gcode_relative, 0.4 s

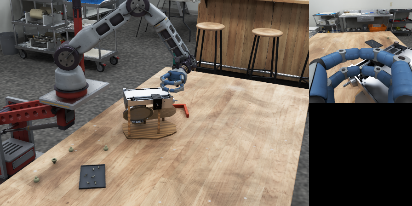R 829 -7 225, 0 -99 -17, -100 0 0, 0, tips 18 -7 129, 18 5 129, -18 9 131, -18 -8 131. Base. Camera 1390 -1455 825, -36 84 -40, 91 41 2

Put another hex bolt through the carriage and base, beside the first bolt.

G91 G1 X0.0 Y0.0 Z-4.7
